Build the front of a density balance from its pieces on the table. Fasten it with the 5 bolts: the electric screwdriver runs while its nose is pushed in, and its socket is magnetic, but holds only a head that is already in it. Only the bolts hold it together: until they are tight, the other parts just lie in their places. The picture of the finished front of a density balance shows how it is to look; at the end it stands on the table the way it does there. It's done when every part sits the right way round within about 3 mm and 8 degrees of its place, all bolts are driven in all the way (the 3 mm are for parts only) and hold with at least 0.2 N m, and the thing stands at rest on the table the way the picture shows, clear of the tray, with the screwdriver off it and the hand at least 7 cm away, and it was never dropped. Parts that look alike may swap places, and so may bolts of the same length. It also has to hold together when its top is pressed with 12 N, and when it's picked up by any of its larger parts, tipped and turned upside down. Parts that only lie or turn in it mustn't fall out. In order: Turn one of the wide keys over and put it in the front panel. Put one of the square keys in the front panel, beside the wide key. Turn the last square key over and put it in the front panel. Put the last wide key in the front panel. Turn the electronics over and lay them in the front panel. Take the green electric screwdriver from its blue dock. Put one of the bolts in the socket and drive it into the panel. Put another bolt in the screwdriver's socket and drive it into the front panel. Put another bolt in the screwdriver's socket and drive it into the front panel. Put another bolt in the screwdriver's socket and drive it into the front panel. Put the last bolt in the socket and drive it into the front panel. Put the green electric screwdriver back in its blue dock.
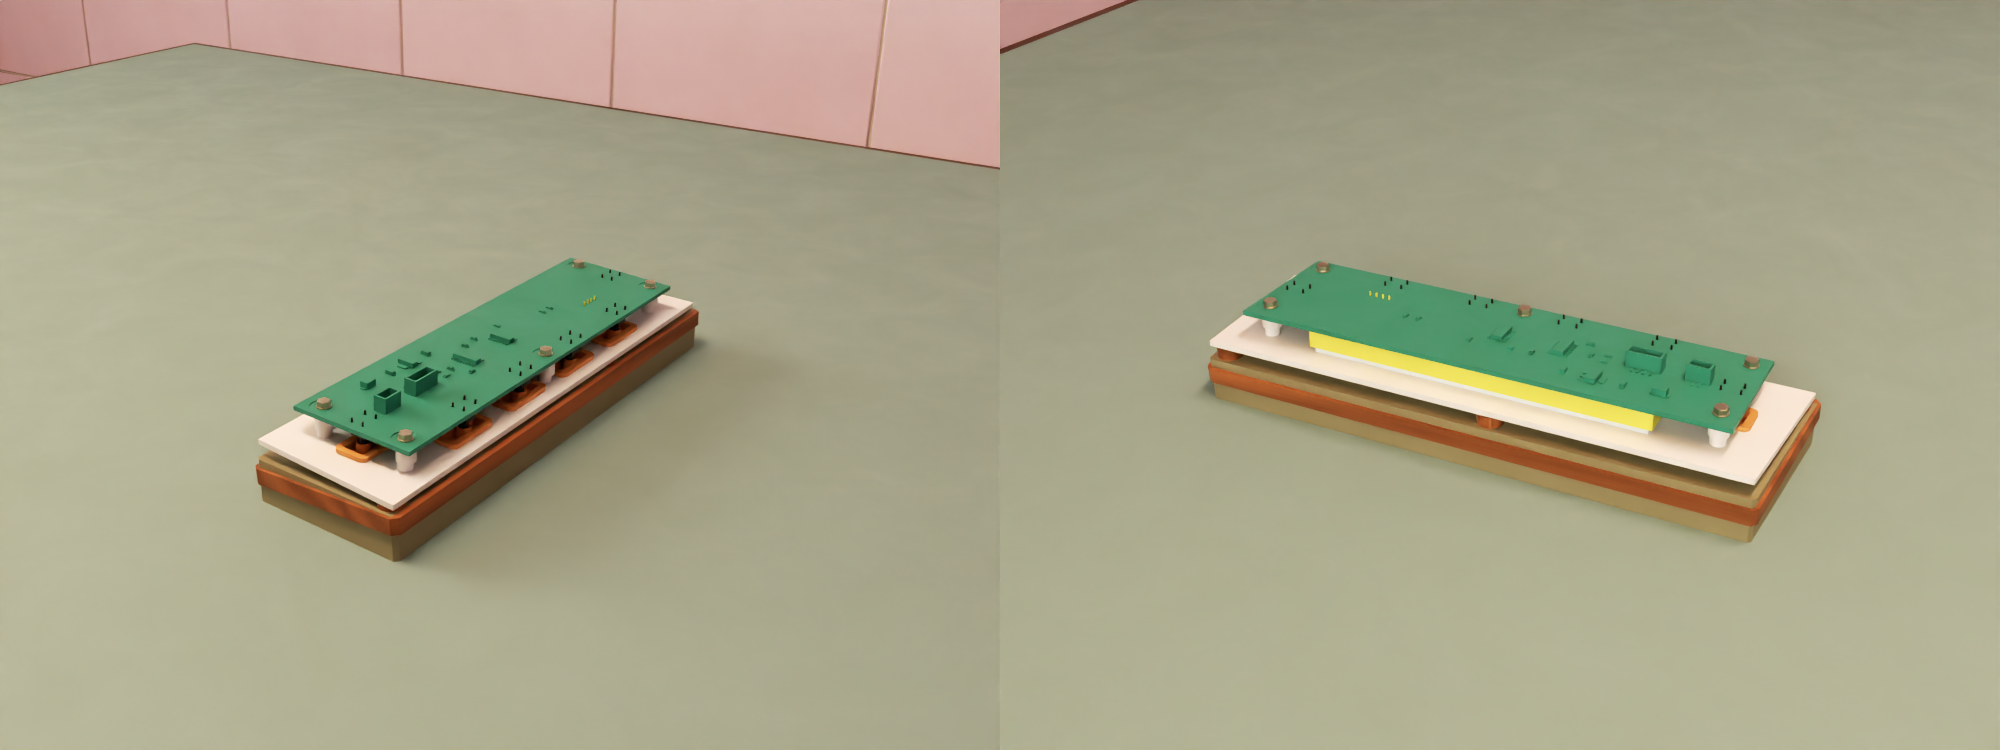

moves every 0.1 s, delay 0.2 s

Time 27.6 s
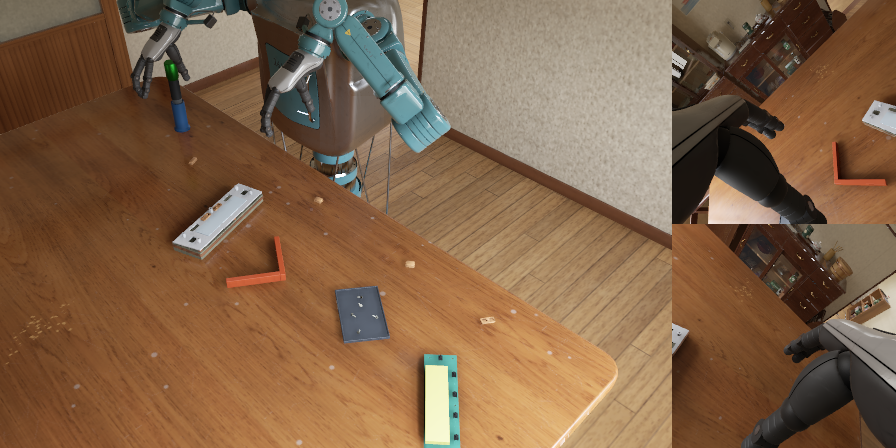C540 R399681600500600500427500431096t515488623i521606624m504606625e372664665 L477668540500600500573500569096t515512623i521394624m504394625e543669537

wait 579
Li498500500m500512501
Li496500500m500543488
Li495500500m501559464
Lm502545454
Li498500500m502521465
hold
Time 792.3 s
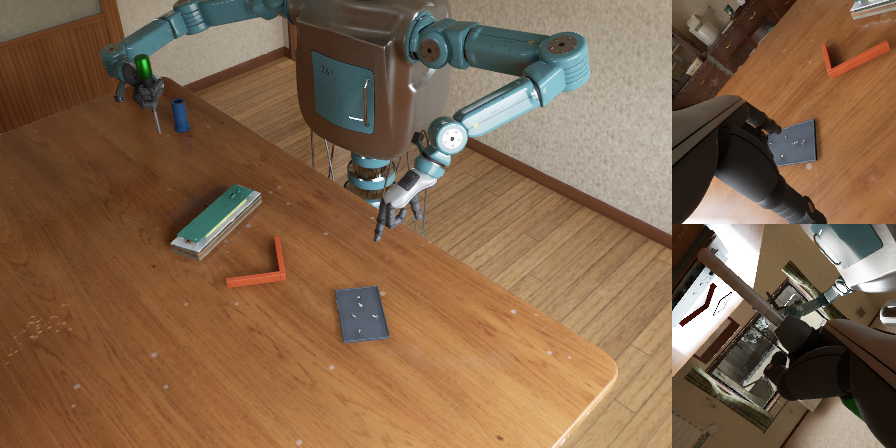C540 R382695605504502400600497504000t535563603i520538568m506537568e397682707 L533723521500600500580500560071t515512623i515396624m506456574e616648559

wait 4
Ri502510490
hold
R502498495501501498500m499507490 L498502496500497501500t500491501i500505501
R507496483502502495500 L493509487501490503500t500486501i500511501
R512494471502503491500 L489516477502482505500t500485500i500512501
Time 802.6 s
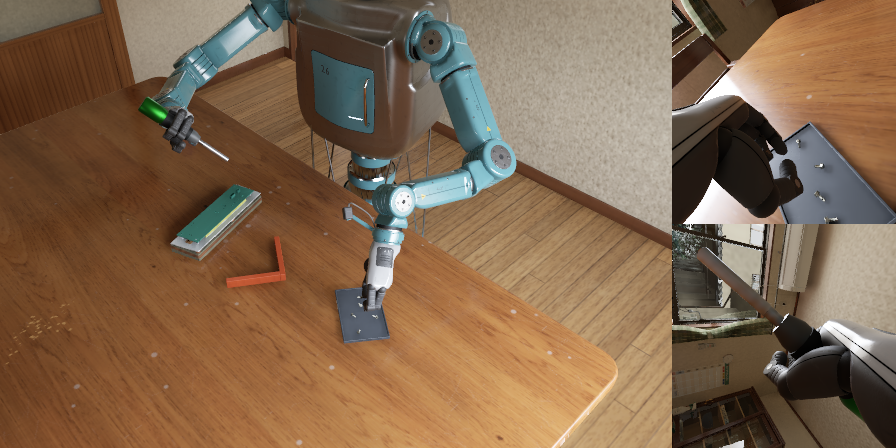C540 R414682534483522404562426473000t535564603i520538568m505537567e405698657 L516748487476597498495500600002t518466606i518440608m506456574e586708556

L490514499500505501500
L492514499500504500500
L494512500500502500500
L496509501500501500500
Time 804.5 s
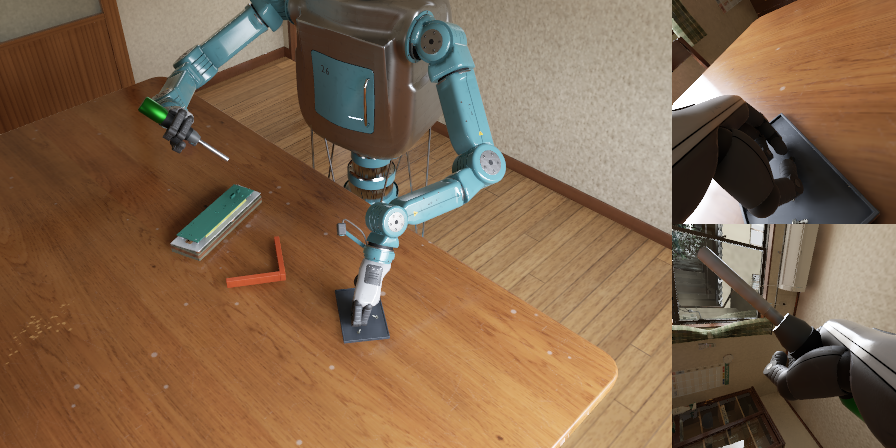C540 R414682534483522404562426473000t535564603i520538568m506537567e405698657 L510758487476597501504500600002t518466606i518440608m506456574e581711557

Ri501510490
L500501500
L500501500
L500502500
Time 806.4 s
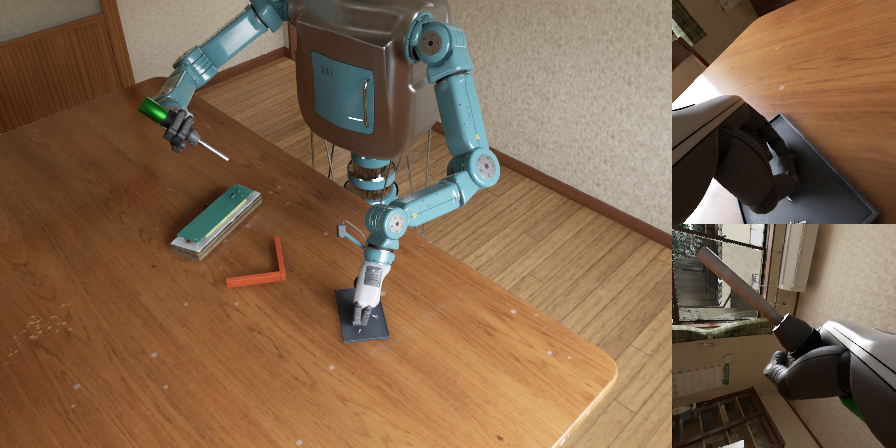C540 R414682534483522404562426473000t535564603i520538568m506537567e405698657 L510759487476597501504500600000t518461606i519448608m506456572e579715559

Lm500500497
Ri502509489 Lt500496499m500500497
Rm500507491 Lm500500497
Lm500500497
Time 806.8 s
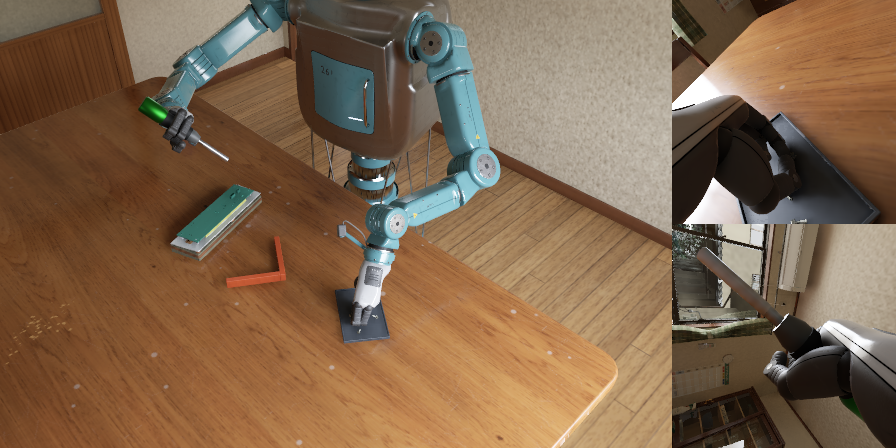C540 R414682534483522404562426473000t535564603i520538568m505538568e405698657 L510759487476597501504500600000t518461606i519448607m506456569e579715559

Lm500500497
Lt500497498
Lm500499498
Rm501507491
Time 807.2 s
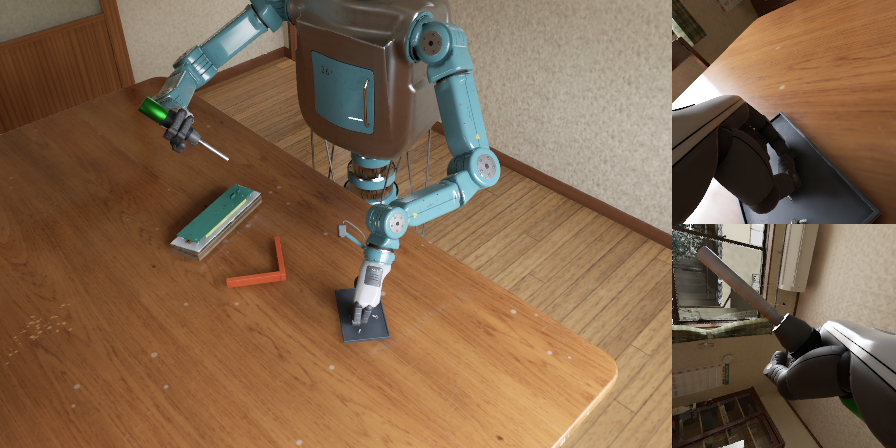C540 R414682534483522404562426473000t535564603i520538568m505538568e405698657 L510759487476597501504500600000t518460606i519448608m506456565e579715559

Lm500499499
hold
hold
hold
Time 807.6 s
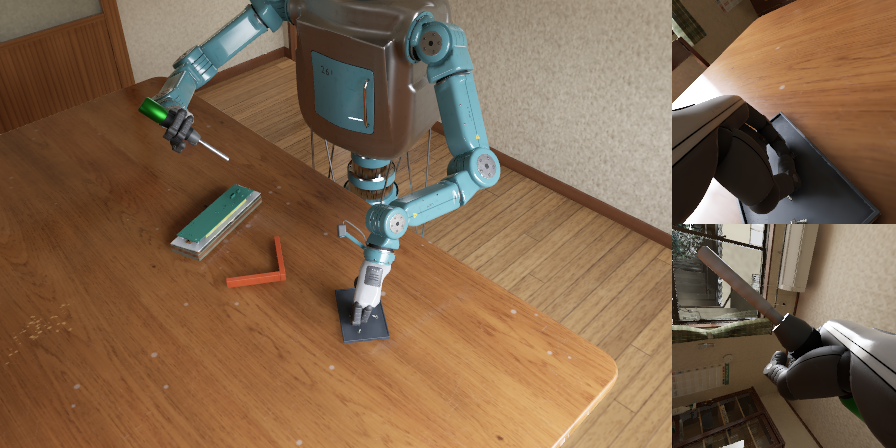C540 R414682534483522404562426473000t535564603i521538568m506537568e405698657 L510759487476597501504500600000t518461606i519448607m506455563e579715559

Ri501510489m500507490
L500501501
L500499501
L500496501
R500499500501499499500i500510490 L500490501
L497485503500500501500
Rm499507491 L492481509500500504500
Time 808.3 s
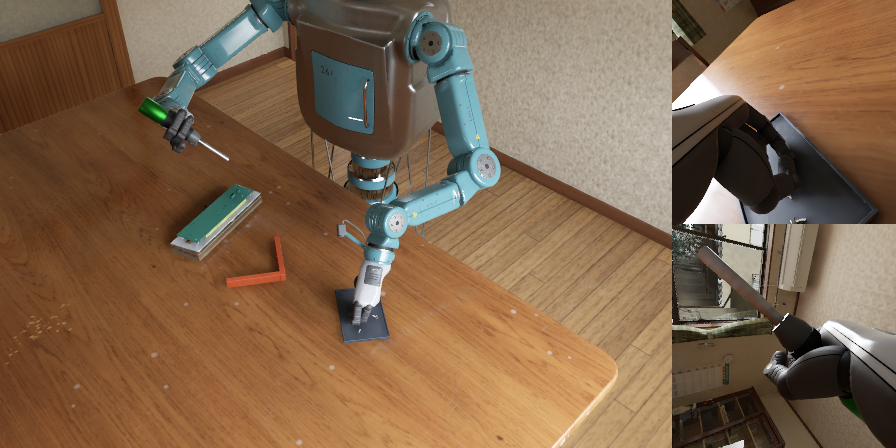C540 R414682534483522404562426473000t535564603i520538568m506537567e405698657 L510759487476597501504500600000t518461606i519448607m506455563e579715559

L486479517500500506500
R500499500 L480479527501501509500
L476479534501501511500
Ri502509489 L473478537501500512500
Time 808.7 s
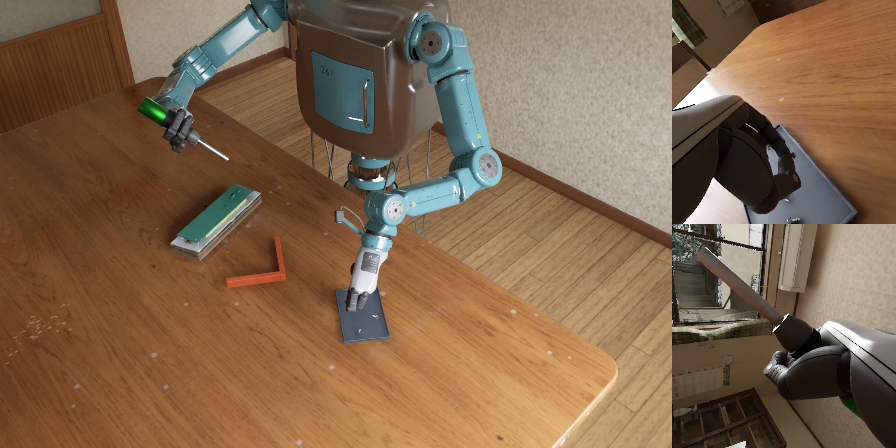C540 R414682534484522404562426473000t535564603i519538568m505537567e405698657 L506751491471596501504501600000t518461606i519448608m506455563e580715560

L472478538501500512500
Rm501507491 L472478538501500512500
L472479537501500512500
L472480537501500511500e489511513
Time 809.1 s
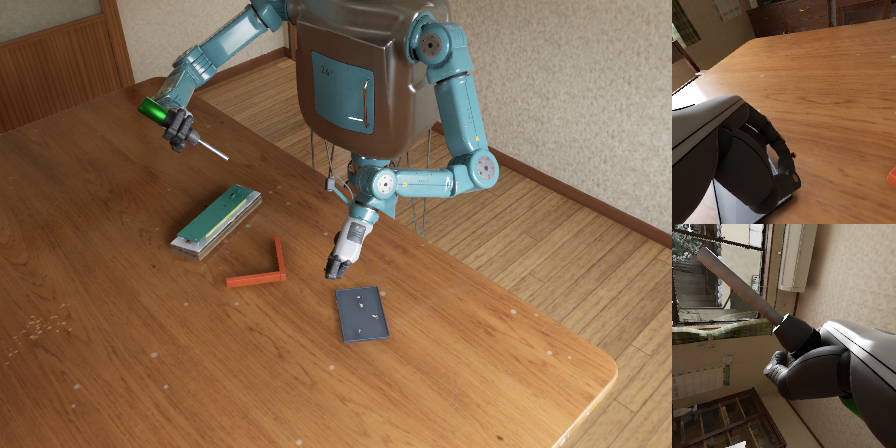C540 R414682534484522404562426473000t535564603i520538568m505537567e405698657 L494741506455589502505500600000t518461606i519448607m506455563e579719565

L471480537501501512500
L471480538501501512500
L472480539501500512500
L472479537501500512500
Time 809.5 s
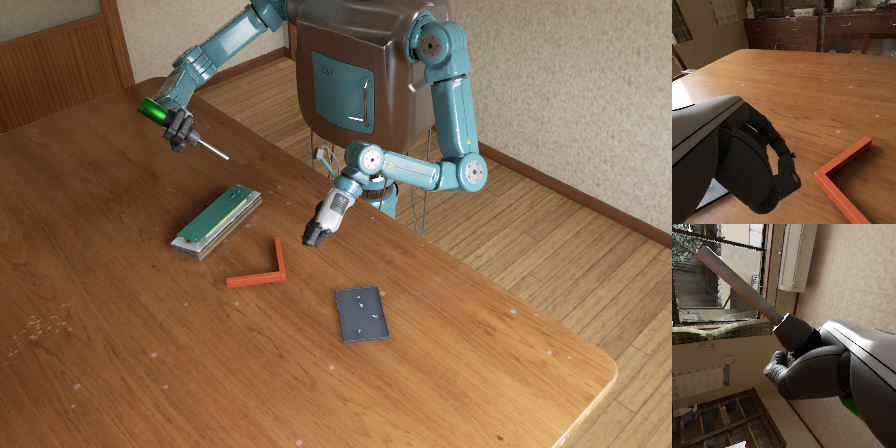C540 R414682534484522404562426473000t535564603i520538568m506537567e405698657 L481732522440580502505501600000t518461606i519448607m506455563e574724571

L472479535501500511500e479509516
L475482531501500510500
L480485524500500508500
L489492513500501505500
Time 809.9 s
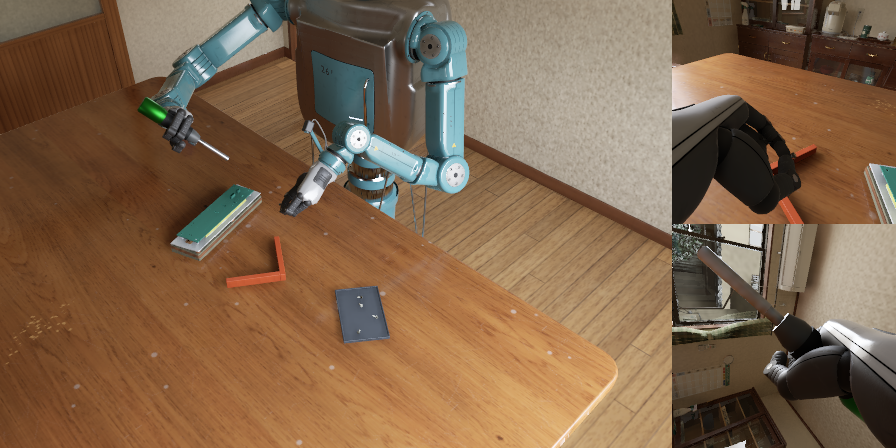C540 R414682534484522404562426473000t535564603i520538568m506537567e405698657 L469723538427569503505500600000t518461606i519448607m506455563e564730579

hold
L500500501
hold
hold
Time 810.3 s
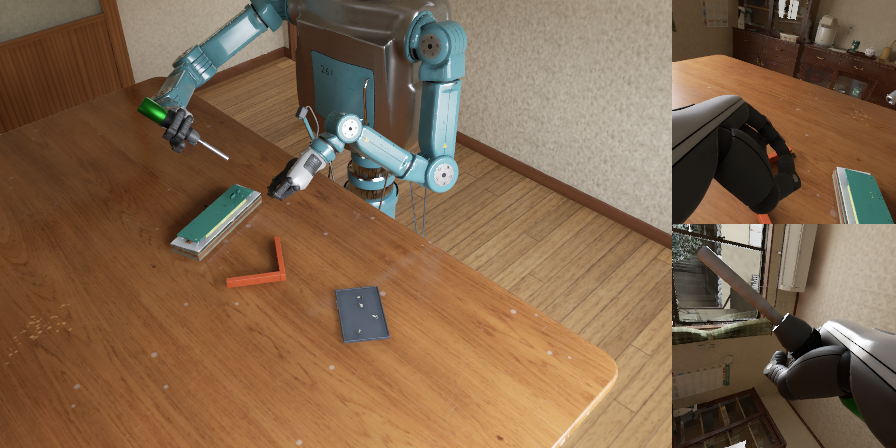C540 R414682534484522404562426473000t535564603i520538568m506537567e405698657 L463718544422563504505500600000t518461606i519448607m506455563e560731582

hold
hold
hold
Rm499507491
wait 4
Ri501510490m500507491
hold
hold
Rm501507491
hold
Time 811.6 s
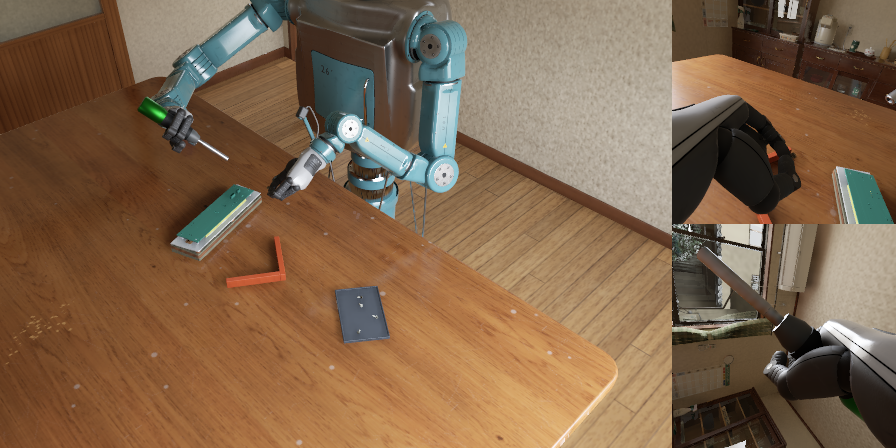C540 R414682534484522404562426473000t535564603i520538568m505537567e405698657 L463718544422563504505500600000t518461606i519448607m506455563e560731582

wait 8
R502501500 L500500500500499499500
R510508501m500507491 L501500499498496497500
R519516502 L501499499496494496500
R529523503i501509489 L500498499495493495500
R534526504 L500499499496493495500e489498495
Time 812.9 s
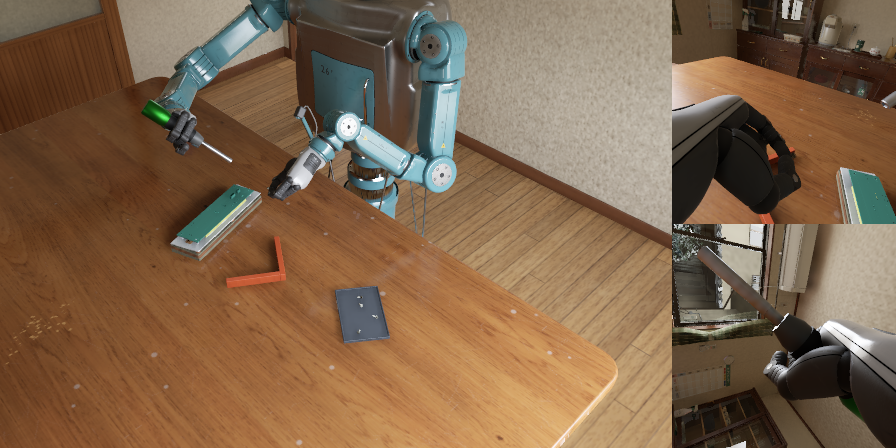C540 R417685534485522404562426473000t535564603i520538568m506537567e406699657 L463718544424565500502502600000t518461606i519448607m506455563e559731583

R531525503500501500500 L500499499497495496500
R525520502
R517513501
R510508501
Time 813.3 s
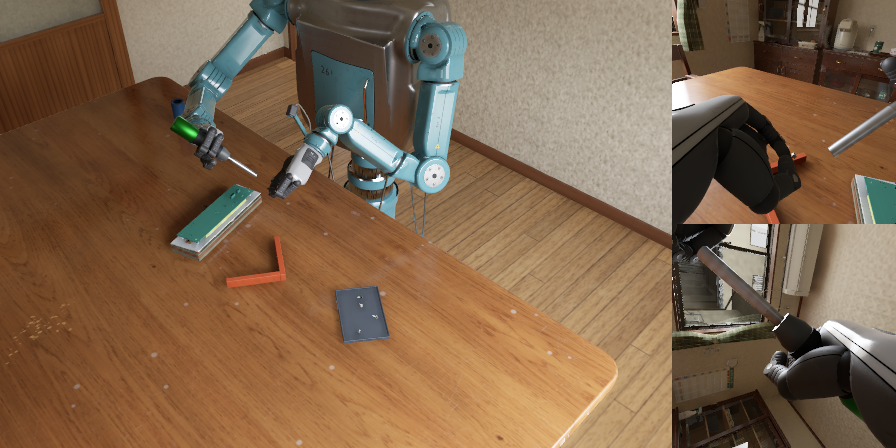C540 R430695535484522404561426473000t535564603i520538568m506537567e413710658 L463718543428569490494508600000t518461606i519448607m506455563e555731582

R505503500
Rm499507491
hold
hold
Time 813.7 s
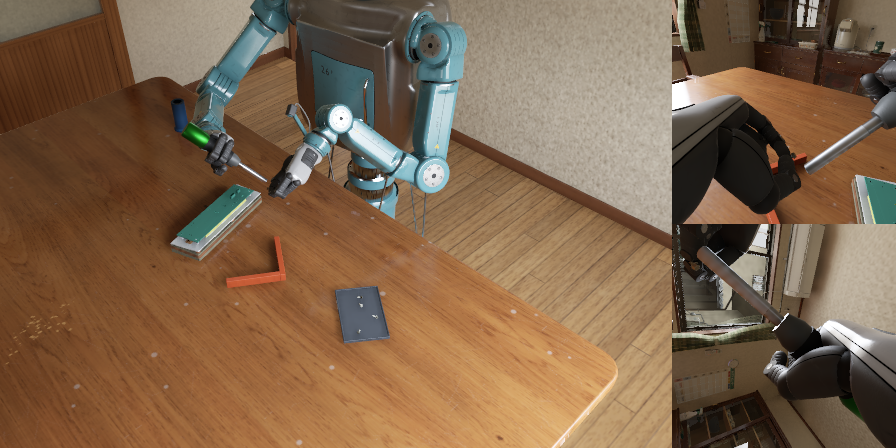C540 R433698536484522404561426473000t535564603i520538568m506537567e418714659 L463718543428569490494508600000t518461606i519448607m506455563e555731582

hold
hold
hold
Rm501508491
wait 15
Ri502510490
hold
hold
hold
hold
Rm499508491
hold
hold
Ri501509490
hold
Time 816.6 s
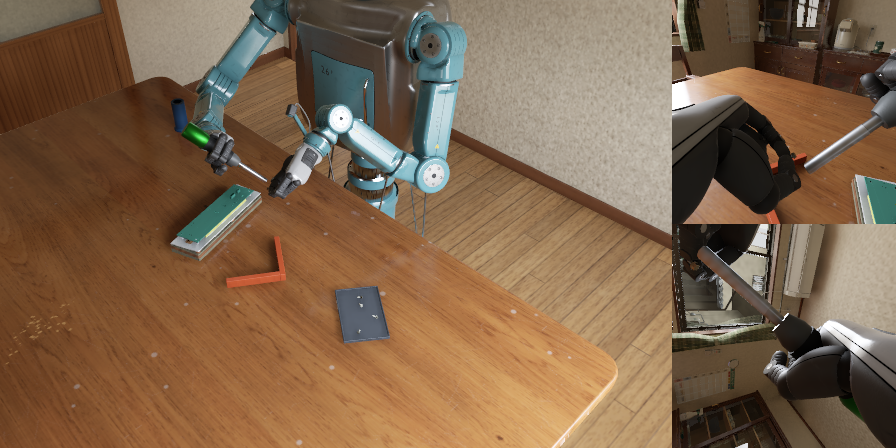C540 R433698535484522404561426473000t535564603i520538568m505537567e417714659 L463718543428569490494508600000t518461606i519448607m506455563e555731582

hold
hold
Rm500507491
hold
hold
Ri501509489m501507491
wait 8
Rm500507491
hold
hold
hold
Rm499507491
hold
Ri500510490
hold
L500501503500500501500
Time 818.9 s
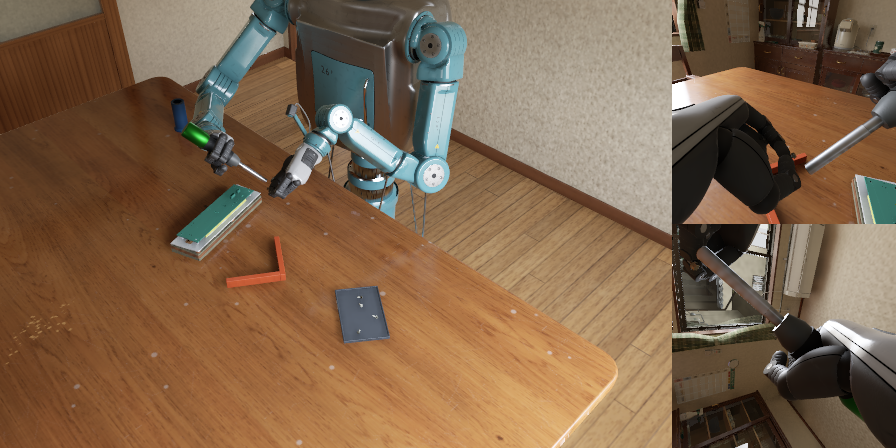C540 R433698535484522404561426473000t535564603i520538568m505537567e417714659 L463718543428569490494508600000t518461606i519448607m506455563e555731582

L501502508500500502500
Rm501507491 L501501511500501502500
Ri502509489 L501500511500501502500
L500500508
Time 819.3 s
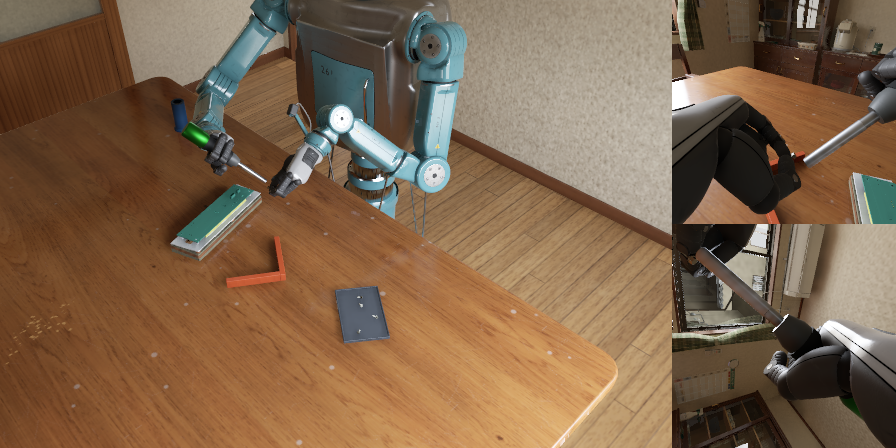C540 R433698535484522404561426473000t535564603i519538568m505537567e417714659 L463718545427568490494508600000t518461606i519448607m506455563e555731583

L500500505500500501500
L500499503
hold
hold
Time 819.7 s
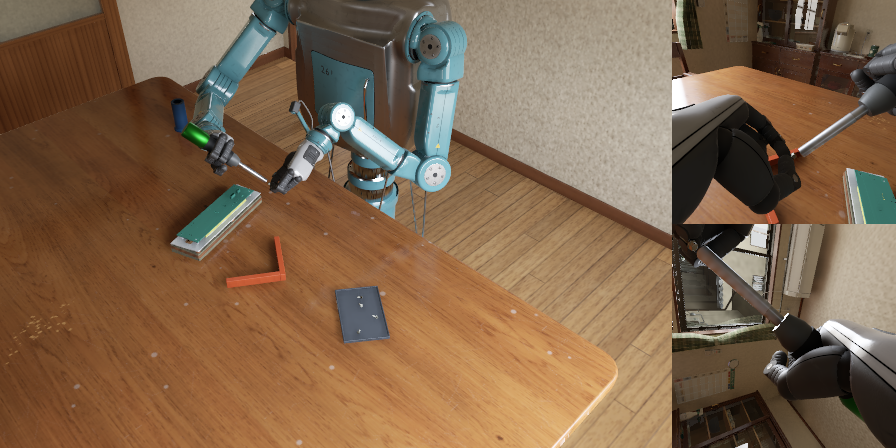C540 R433698535484522404561426473000t535564603i520538568m506537567e417714659 L463718548426567491494507600000t518461606i519448607m506455563e556732585

hold
hold
hold
hold
hold
hold
L500500500
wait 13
L499499500e501498496
Rm499507491 L498498500499499500500e499497493
L497498501498499499500e498497491
L497499501e498497491
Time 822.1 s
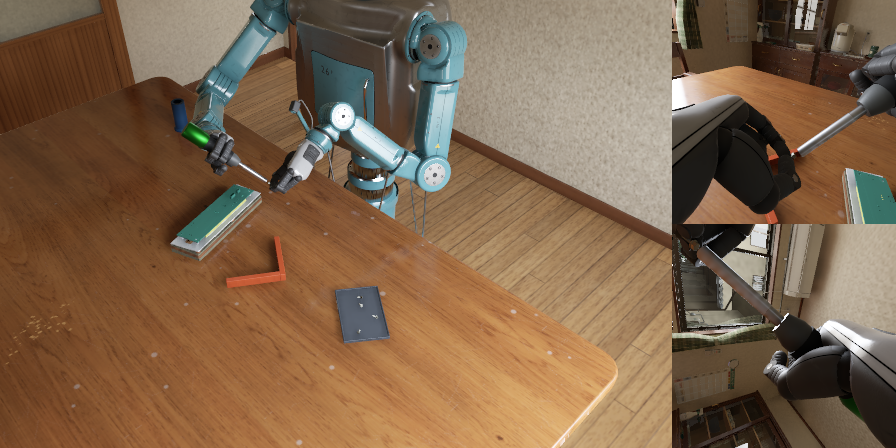C540 R433698535484522404561426473000t535564603i520538568m506537567e417714659 L463718548426567491494507600000t518461606i519448607m506455563e556732585

Rm500507491
Le500498496
hold
L499500500
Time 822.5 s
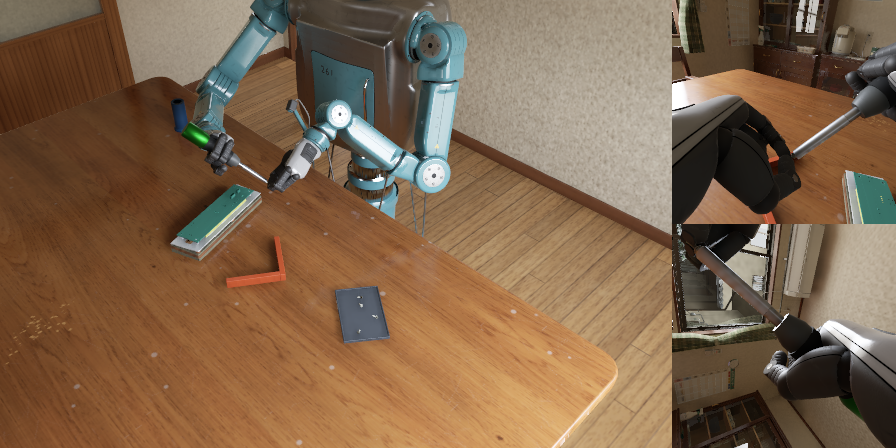C540 R433698535484522404561426473000t535564603i520538568m505537567e417714659 L462718548427567489493509599000t518461606i519448607m506455563e556731582

hold
L499500501
Rm501507491
L500500502
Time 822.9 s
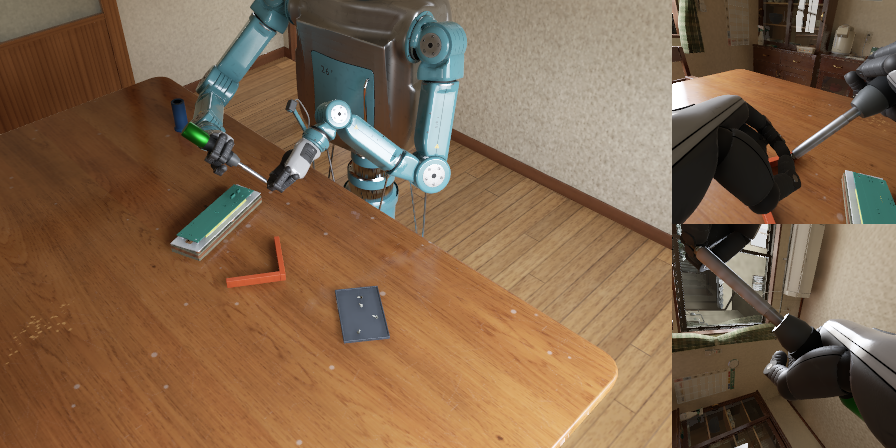C540 R433698535484522404561426473000t535564603i520538568m505537567e417714659 L462718549427567489494509599000t518461606i519448607m506455563e556731581

L501499501
hold
L501499499
hold
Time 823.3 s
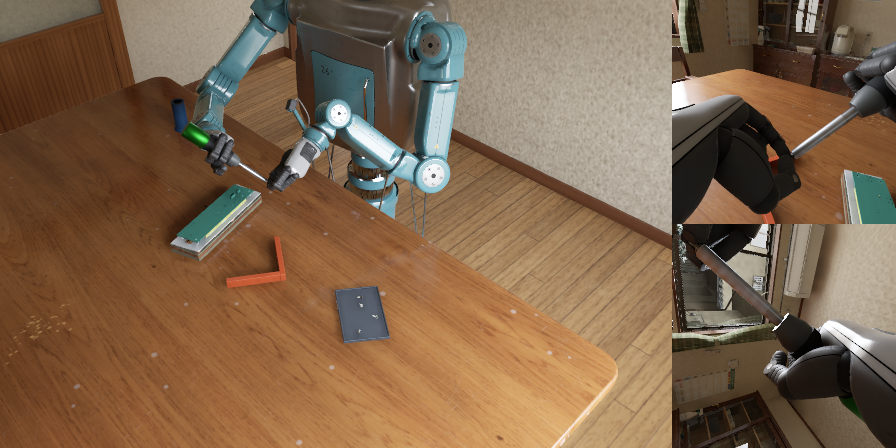C540 R433698536484522404562426473000t535564603i520538568m506537567e417714659 L462717549427567489494509599000t518461606i519448607m506455563e555731581

L500499499
hold
L500500499
Rm500507491 L500501500
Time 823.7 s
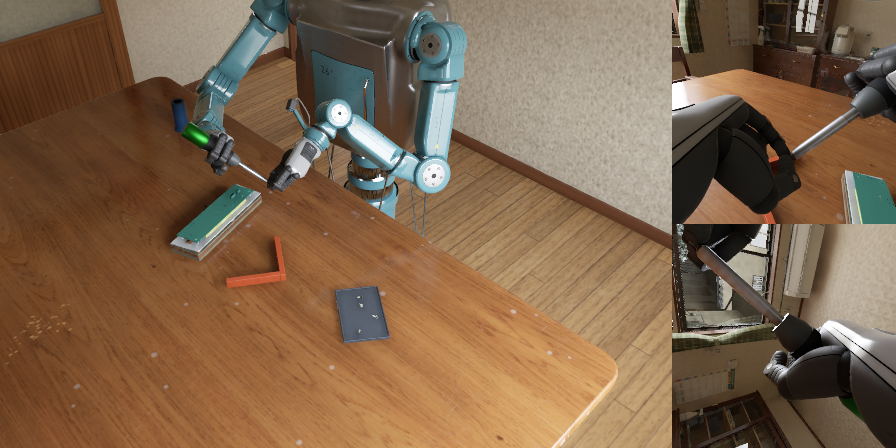C540 R433698535484522404561426473000t535564603i520538568m506537567e417714659 L462717549427567489494509599000t518461606i519448607m506455563e556731581

hold
L500500501
hold
L499499501
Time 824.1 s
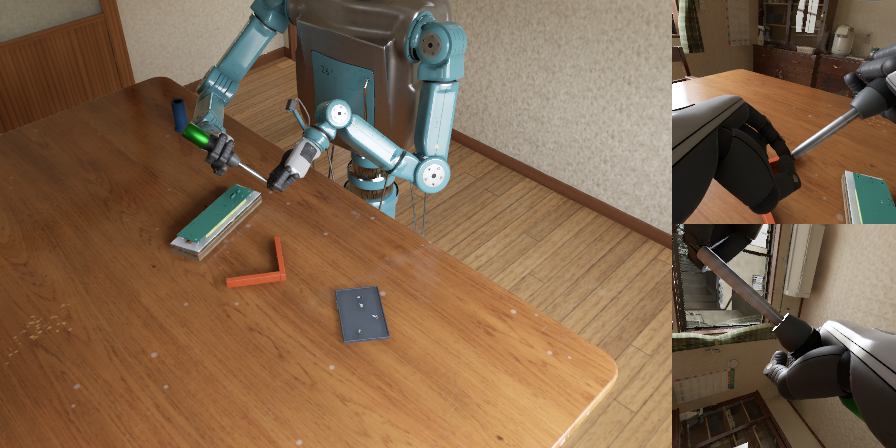C540 R433698535484522404561426473000t535564603i520538568m506537567e418714659 L462717549427567489494509599000t518461606i519448607m506455563e555731581

hold
hold
hold
Rm499507491 L500501500
L502502500
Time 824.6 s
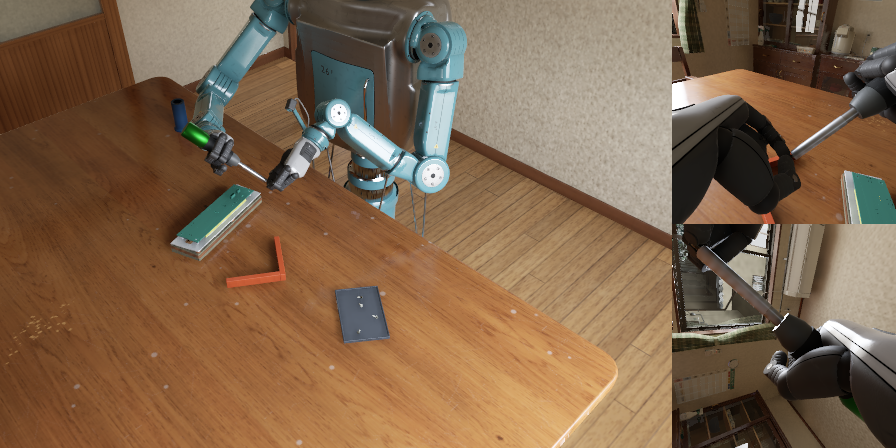C540 R433698535484522404561426473000t535564603i520538568m506537567e417714659 L462717549427567489494509599000t518461606i519448607m506455563e555731581

L504503500
L506504500e506503507
Rm500507491 L507505500
L506504500t500497499i500503499
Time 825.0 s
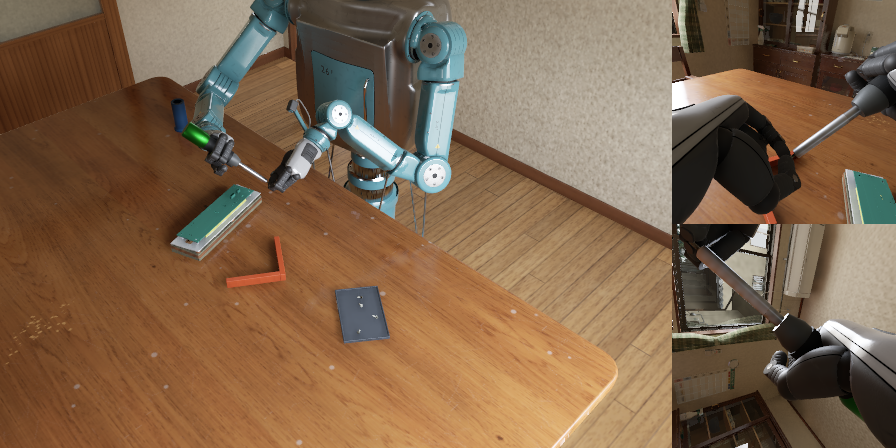C540 R433698535484522404561426473000t535564603i520538568m505537567e418714659 L463718549427567489494509599000t518461606i520449607m506455563e556731582

L503503499
Lt500496499
Rm501507491
Li501503498
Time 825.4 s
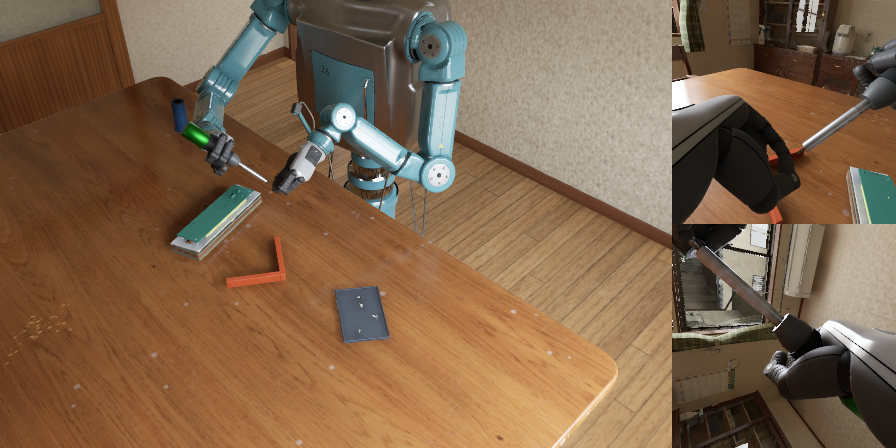C540 R433698535484522404561426473000t535564603i520538568m505537567e418714659 L464720549427567489494509599000t518460606i519450607m506455563e559732584

Lt501496498
hold
hold
Lt500496498
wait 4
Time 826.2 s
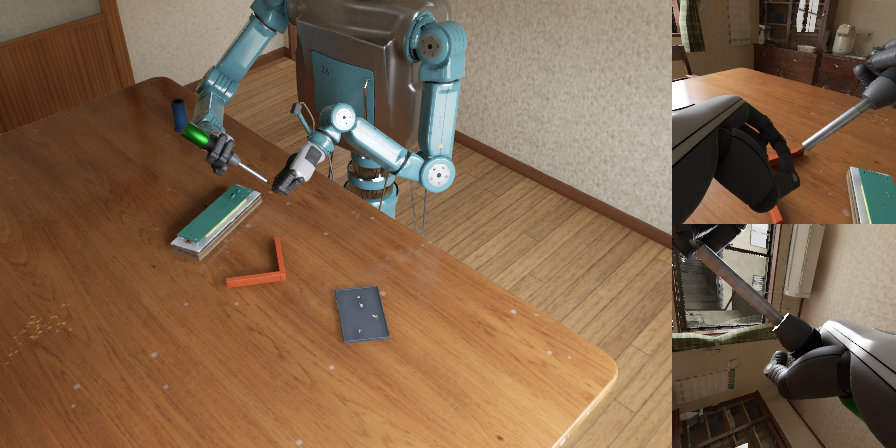C540 R433698535484522404561426473000t535564603i520538568m506537567e418714659 L464720549427567489494509599000t518460606i520450607m506455563e559732584

Rm500507491
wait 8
Rm499507491
hold
hold
hold
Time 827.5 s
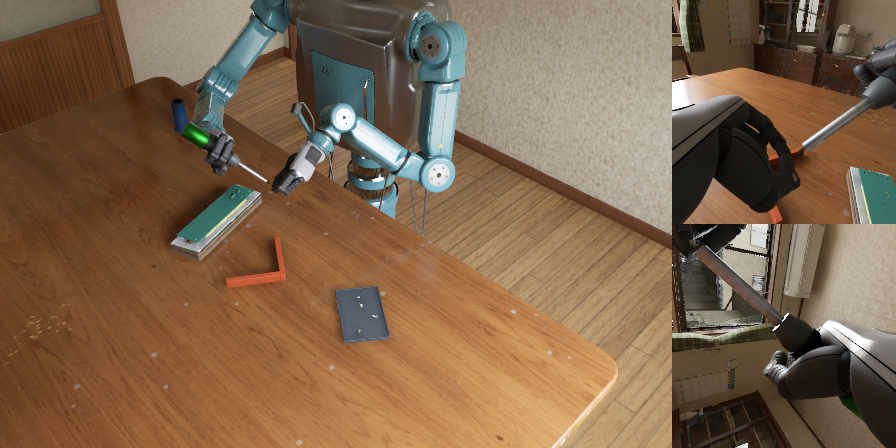C540 R433698535484522404561426473000t535564603i520538568m505537567e418714659 L464720549427567489494509599000t518460606i520450607m506455563e559732584

Rm500507491
hold
hold
hold
Rm501507491
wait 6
Ri501510490
hold
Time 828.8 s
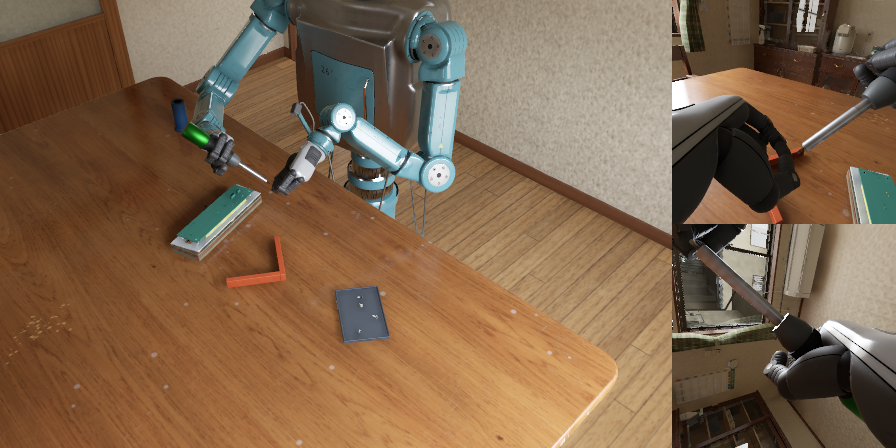C540 R433698535484522404561426473000t535564603i520538568m506537567e418714659 L464720549427567489494509599000t518460606i520450607m506455563e559732584

hold
hold
hold
Rm500507491
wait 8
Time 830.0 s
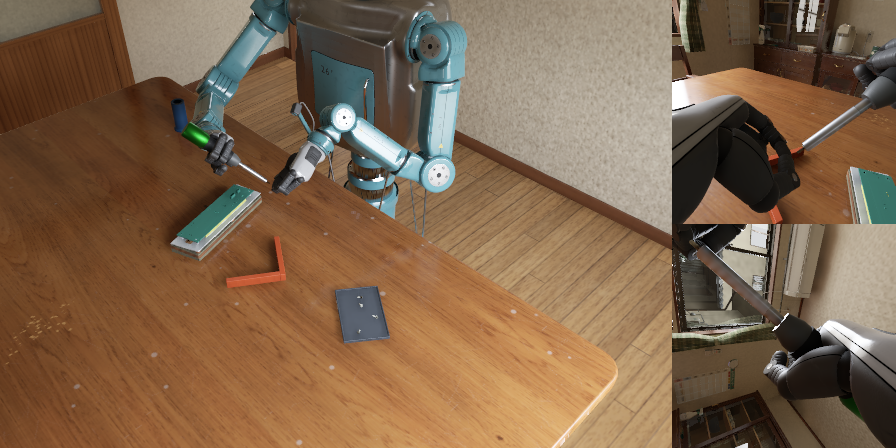C540 R433698535484522404561426473000t535564603i520538568m506537567e418714659 L464720549427567489494509599000t518460606i520450607m506455563e559732584

Ri501509489m499507491
hold
hold
hold
Rm500507491
hold
Rm501507491
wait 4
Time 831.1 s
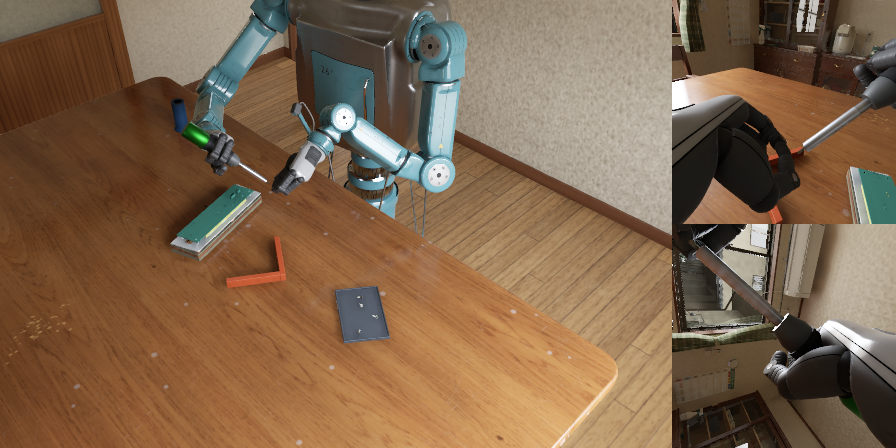C540 R433698535484522404561426473000t535564603i520538568m505537567e418714659 L464720549427567489494509599000t518460606i520450607m506455563e559732584

hold
Ri502509490
hold
hold
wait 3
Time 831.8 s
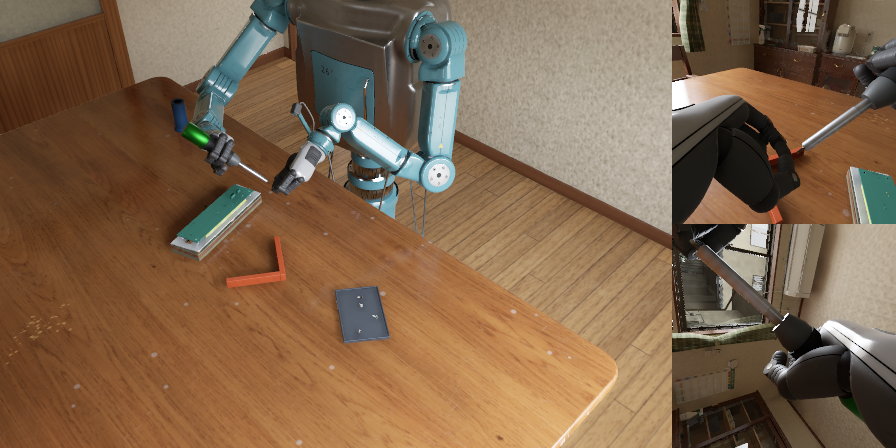C540 R433698535484522404561426473000t535564603i520538568m506537567e418714659 L464720549427567489494509599000t518460606i520450607m506455563e559732584

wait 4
Ri501509489
hold
hold
Rm499507491
hold
Ri500510490
hold
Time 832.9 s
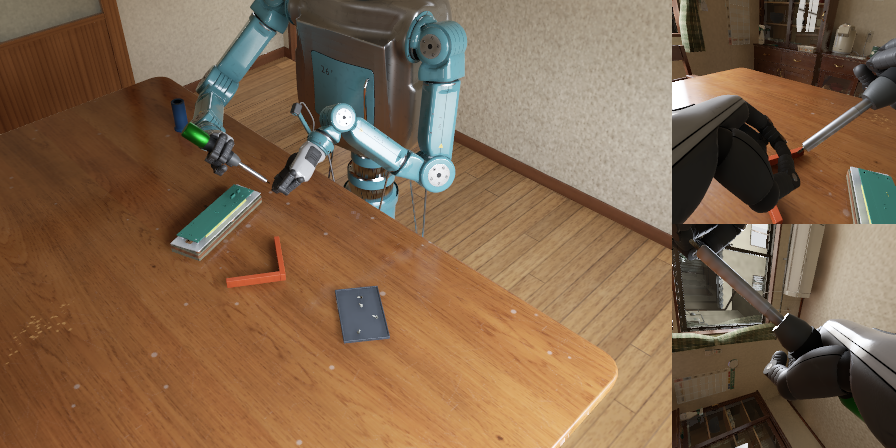C540 R433698535484522404561426473000t535564603i520538567m505537567e418714659 L464720549427567489494509599000t518460606i520450607m506455563e559732584

hold
hold
Rm501507491
Ri502509489
hold
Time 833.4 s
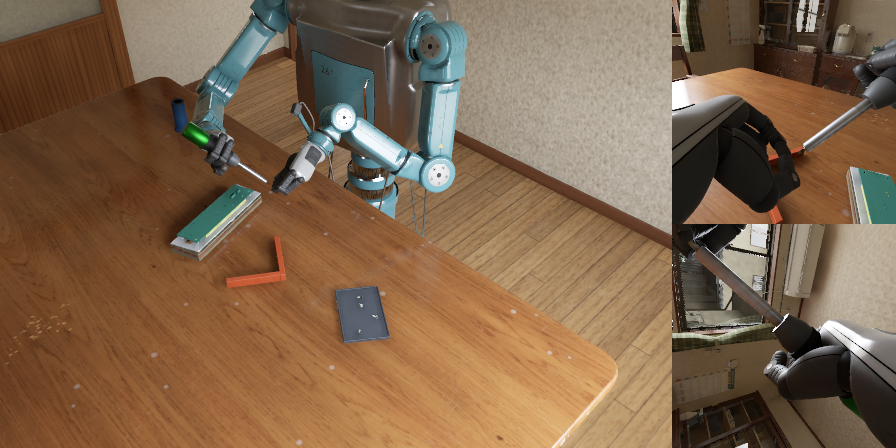C540 R433698535484522404561426473000t535564603i519538568m505537567e418714659 L464720549427567489494509599000t518460606i520450607m506455563e559732584

hold
hold
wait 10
R499499501 L502500501
R494498503501501503500 L507503501499502498500
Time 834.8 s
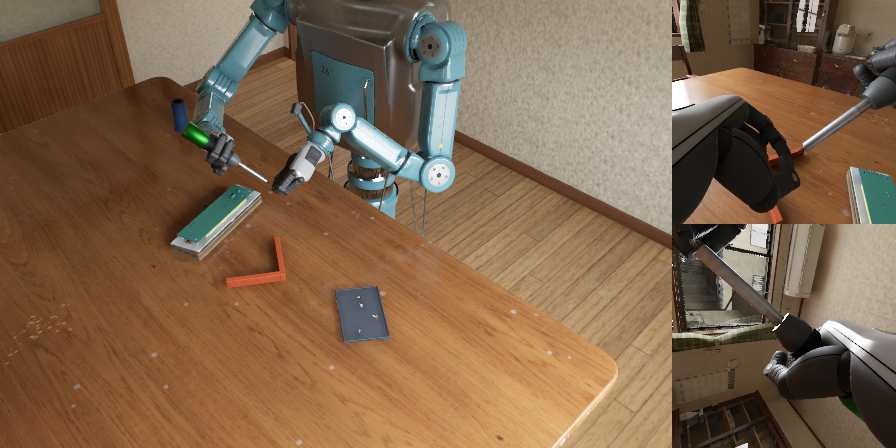C540 R433698535484522404561426473000t535564603i520538568m506537567e418714659 L464720549427567489494509599000t518460606i520450607m506455563e559732584

R489496506502502507500 L509506501499504495500
R487499510503502512500 L503509501498509491500t500498499i500501499m500501503
R486503513503503515500 L493510501496513487500t500501499i500497500m500502507
R485506513503503516500 L484512503495516483500t500506500i499491501m500500508
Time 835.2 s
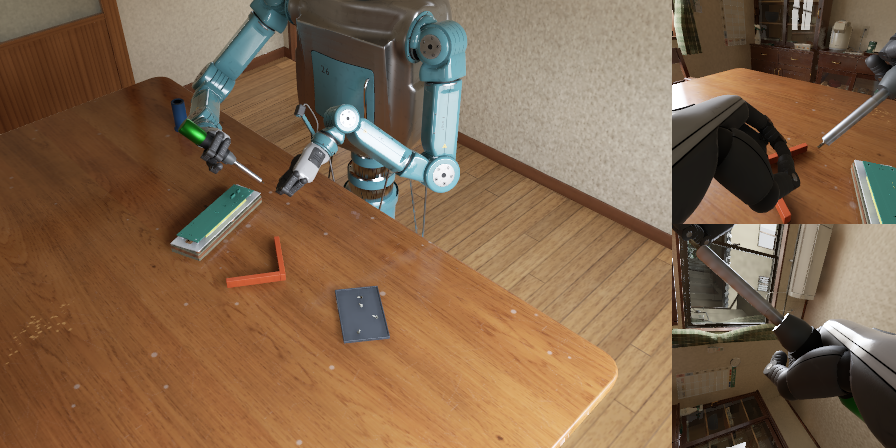C540 R430697537480522404566431471000t535564603i520538568m506537567e415712660 L467722549430571492498510599000t518459606i520450607m506455563e562731583

R486508513503503516500 L477514504494519481500m500499507
R487508514503503517500 L475515504494520480500i498494501m500500505
R487508514503504517500 L475515504494520480500i499498500
R487508514503504517500 L475515504495519480500e472482479
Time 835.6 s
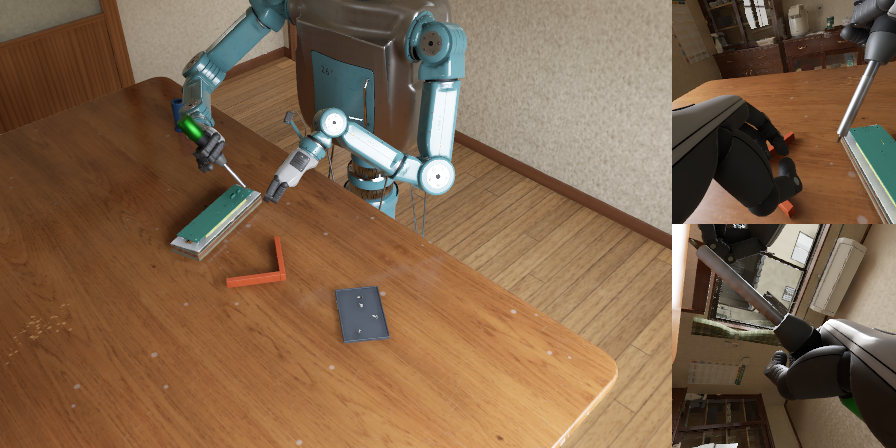C540 R424700543471519406579450466000t535564603i520538568m506537567e408707666 L460728551449586501527515595001t518464606i519442608m506456572e557727574

R488508514504504517500 L475515505495519481500m500500501
R488507514504503517500 L476514505494519481500
R488507513503503517500m499507491 L477513505494518482500
R488508512503503516500 L479512504495516484500
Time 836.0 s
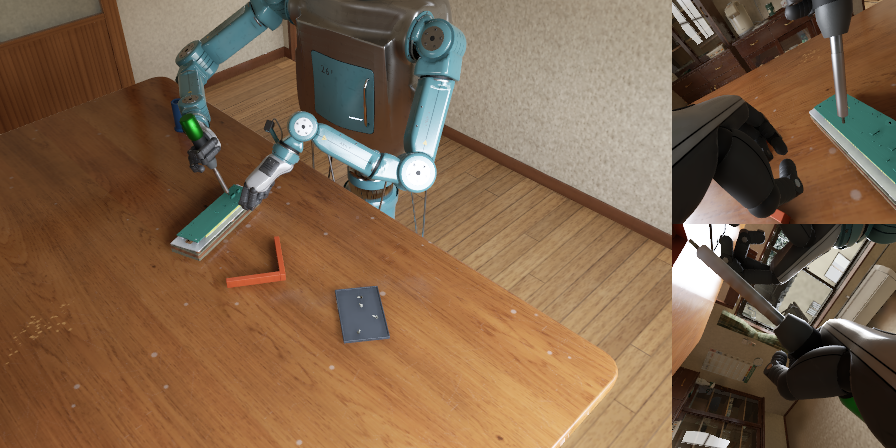C540 R418704549461513409587473459000t535564603i520538568m506537567e403702672 L451735552477597504556510582002t518465606i518441608m506457574e545720566

R490509511503503514500 L484511504497513488500
R492511509502503510500m500507491 L492506503498507493500
R495512505502501506500 L497501501
R497513503
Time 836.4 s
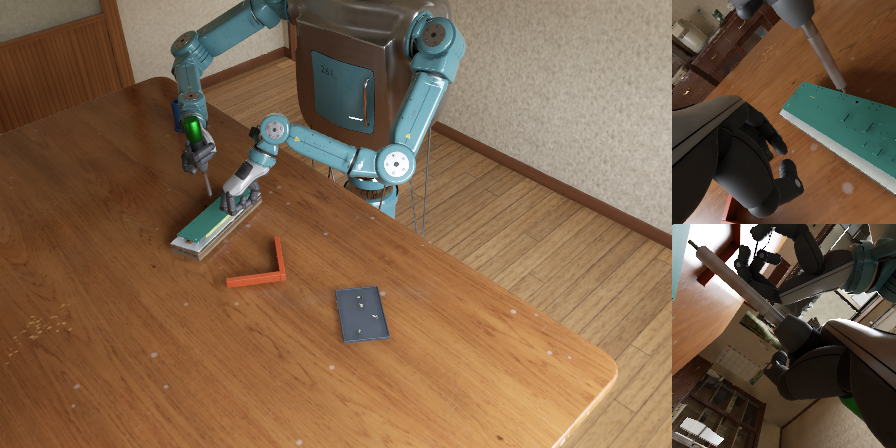C540 R413707554455506411589495455000t535564603i520538568m505537567e399697677 L443741554500600500573500568002t518466606i518441608m506457574e533713563

R499511501501501500500
R500506500
L501500500
Ri501510490m501507491
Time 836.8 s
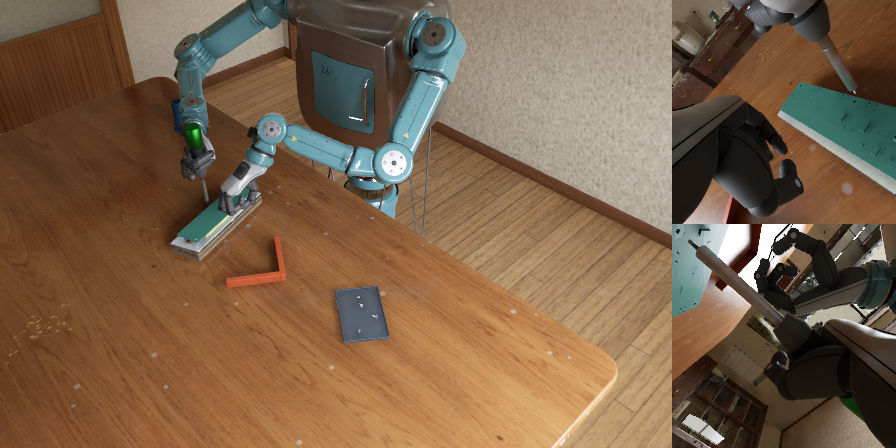C540 R412712555454505411589498454000t535564603i520538568m505537567e401700679 L443741554500600500574500568002t518466606i518441608m506457574e531713563

hold
hold
hold
hold
hold
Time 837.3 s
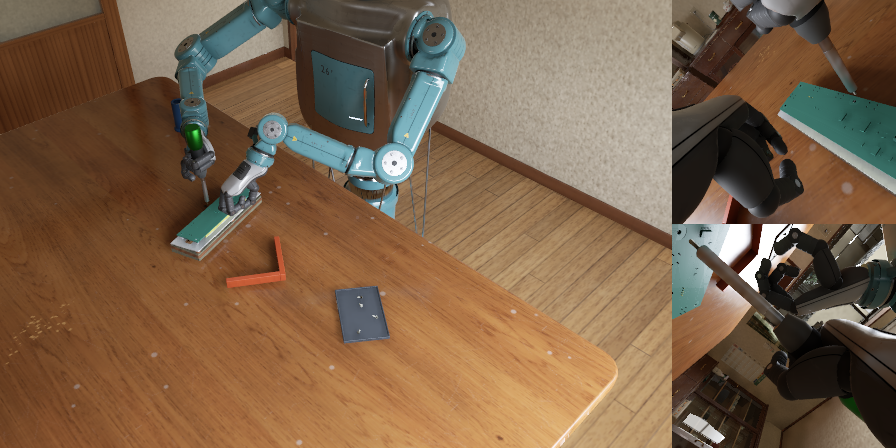C540 R412712555454505412589498454000t535564603i520538568m506537567e401700679 L443741554500600500574500568002t518466606i518441608m506457574e532713563

hold
hold
Rm500507491
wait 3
Ri501509489
hold
hold
